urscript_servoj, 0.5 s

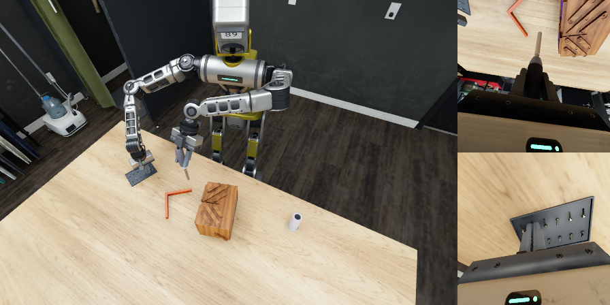R joints 60 62 -86 83 -102 66 -27, 439 -387 15, 1 0 -100, 77 -64 0, 2. L joints 110 4 -101 79 -95 67 -121, 539 -81 328, 49 -18 -85, 34 94 0, 30. Torso joints 427. Base. Camera 969 240 1000, -60 -18 -78, -25 97 -3
servoj([1.0525, 1.0746, -1.5007, 1.4523, -1.7799, 1.1583, -0.4625]) # right
rq_move(251) # right
servoj([1.9281, 0.0705, -1.7565, 1.3785, -1.6610, 1.1726, -2.1095]) # left
rq_move(187) # left
set_torso([0.427])
set_base([0.000, 0.000, 0.0000])

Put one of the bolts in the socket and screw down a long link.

servoj([1.0652, 1.1465, -1.4058, 1.5897, -1.6485, 1.0910, -0.4934]) # right
rq_move(255) # right
servoj([1.9295, 0.0711, -1.7555, 1.3799, -1.6607, 1.1734, -2.1092]) # left
rq_move(210) # left
set_base([0.000, 0.000, -0.0003])
